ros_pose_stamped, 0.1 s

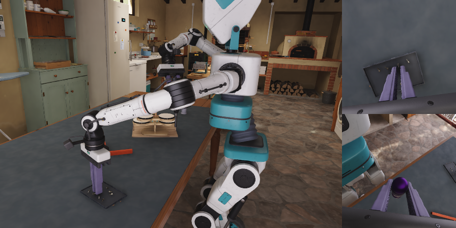R 291 115 1044, -40 45 -80, 75 67 0, 35. L 455 565 781, 0 0 -100, 86 -50 0, 9. Base. Camera -5 1240 1311, 27 -92 -29, -96 -29 4
right_pose: {position: {x: 0.2907, y: 0.1147, z: 1.0442}, orientation: {x: -0.387, y: -0.865, z: -0.132, w: 0.291}}
right_gripper: {position: 0.0348}
left_pose: {position: {x: 0.4548, y: 0.5653, z: 0.7806}, orientation: {x: 0.867, y: 0.499, z: -0.002, w: 0.002}}
left_gripper: {position: 0.0093}
base: {forward: 0.0000, left: 0.0000, turn_left: 0.000}

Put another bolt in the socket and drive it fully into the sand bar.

right_pose: {position: {x: 0.2908, y: 0.1145, z: 1.0452}, orientation: {x: -0.387, y: -0.865, z: -0.132, w: 0.291}}
right_gripper: {position: 0.0250}
left_pose: {position: {x: 0.4547, y: 0.5650, z: 0.7764}, orientation: {x: 0.868, y: 0.496, z: 0.001, w: -0.001}}
left_gripper: {position: 0.0097}
base: {forward: -0.0001, left: 0.0000, turn_left: 0.000}
